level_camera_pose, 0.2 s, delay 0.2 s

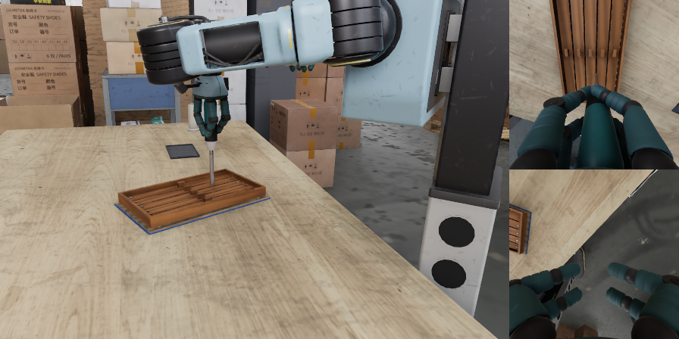R 143 133 1295, 0 100 0, 50 0 87, 30, tips 19 -23 109, 19 23 109, -19 23 109, -19 -23 109. L -99 241 1004, 3 100 1, -62 1 78, 0, tips 22 3 129, 19 -8 132, -19 1 128, -19 10 133. Base. Camera 411, 1 32 95, 100 -2 0
R536533574500600500550500587030t500500500i500500500m500500500r500500500 L475560501503600501438501578000t500500500i500500500m500500500r500500500 B500500500

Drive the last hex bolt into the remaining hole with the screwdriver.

L475561501504600500438502578000t497493497i500520490m500512494r500477488
